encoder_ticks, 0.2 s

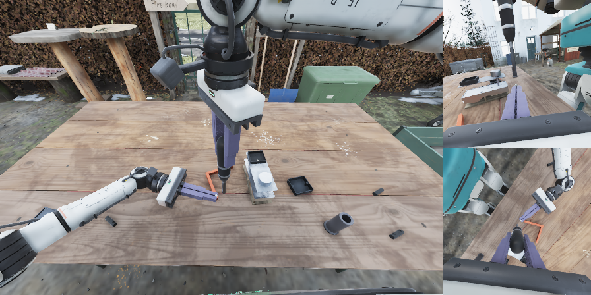R joints 114 18 -89 101 -66 94 -31, 374 -22 322, 0 0 -100, 91 42 0, 33. L joints 37 37 -63 78 -39 67 -105, 383 12 100, -26 -96 -13, -97 26 1, 2. Torso joints 369. Base. Head -3 46. Camera 151 -4 579, 69 -4 -72, -5 -100 0
3341,2253,1034,3201,1296,3113,1696,33,2470,2473,1326,2934,1608,2814,857,2,369,0,0,2048,2015,2572

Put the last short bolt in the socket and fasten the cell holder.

3334,2253,1031,3204,1289,3107,1697,23,2444,2455,1343,2914,1637,2836,821,3,369,0,0,2048,2016,2573
